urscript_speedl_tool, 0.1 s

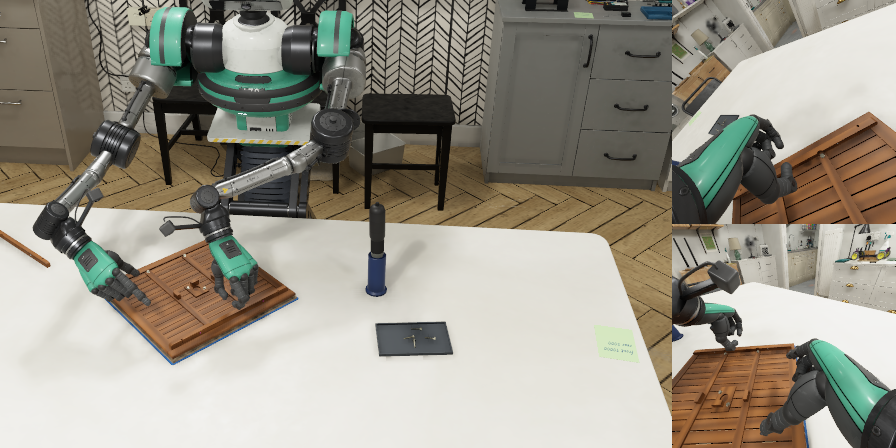R -407 945 1258, 62 75 23, 40 -4 -92, 71, tips 15 -12 123, 15 104 124, 6 44 74, -10 40 66, -21 39 60. L -218 971 1234, -4 100 -8, -67 3 74, 12, tips 17 -28 107, 18 -66 108, 6 -44 74, -10 -40 66, -21 -39 60. Base. Camera 1027, 0 53 85, 100 0 0

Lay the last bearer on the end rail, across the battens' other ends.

speedl(in_tool([0.021, -0.018, -0.016, 0.00, 0.00, 0.00]), a=5) # right
rq_move(92) # right
set_thumb([-0.007, 0.092, 0.006]) # right
set_index([-0.004, -0.067, 0.012]) # right
set_middle([0.000, 0.000, 0.000]) # right
set_ring([0.000, 0.000, 0.000]) # right
set_little([0.000, 0.000, 0.000]) # right
speedl(in_tool([-0.007, 0.005, -0.027, -0.09, -0.01, 0.08]), a=5) # left
rq_move(223) # left
set_thumb([0.000, 0.000, 0.000]) # left
set_index([0.000, 0.000, 0.000]) # left
set_middle([0.000, 0.000, 0.000]) # left
set_ring([0.000, 0.000, 0.000]) # left
set_little([0.000, 0.000, 0.000]) # left
set_base([0.000, 0.000, 0.00])
